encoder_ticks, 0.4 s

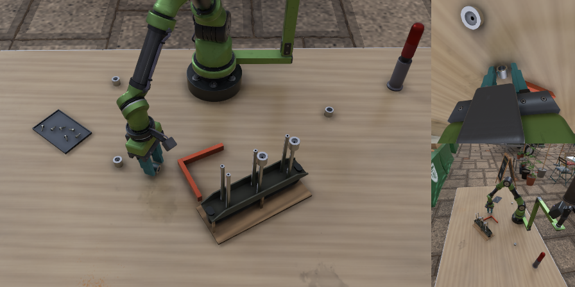R joints 14 29 -17 117 11 44 56, 334 -155 22, 4 9 -100, -92 40 0, 35. Camera 1025 34 956, -63 -2 -78, -1 100 -2
2208,2377,1859,3379,2171,2552,2680,35

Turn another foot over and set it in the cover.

1859,2477,1695,3348,1746,2586,3221,35
